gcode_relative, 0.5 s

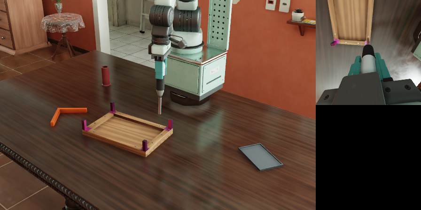R 336 103 257, 1 -1 -100, -91 -41 -1, 33. Camera 1365 983 815, -67 -58 -46, -65 76 0

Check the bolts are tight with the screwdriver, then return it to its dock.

G91 G1 X7.1 Y30.0 Z-4.0 A0.3 B0.2 C0.0 S0.0
